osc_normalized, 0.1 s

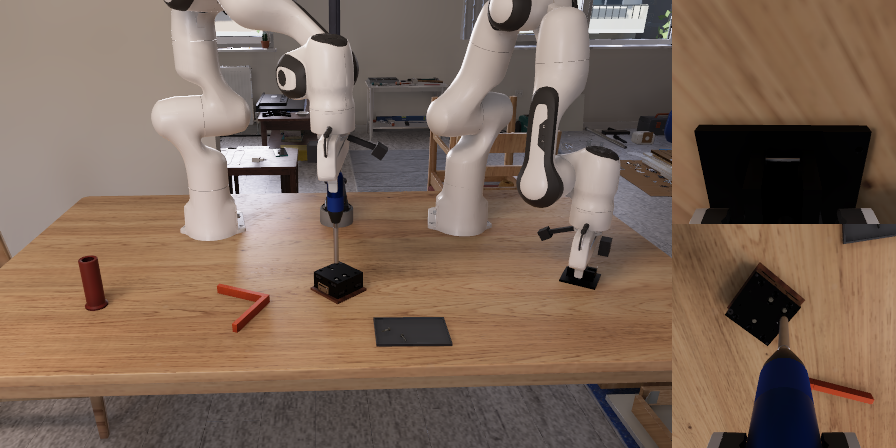R 458 -18 277, -3 3 -100, 98 -17 -3, 34. L 387 571 31, 1 0 -100, -83 56 0, 49. Camera 1541 -49 631, -92 3 -38, 3 100 0

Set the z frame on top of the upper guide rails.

[0.000, 0.000, 0.000, 0.000, 0.000, 0.000, 1.00, -0.001, 0.000, -0.005, 0.000, 0.000, 0.000, -0.23]
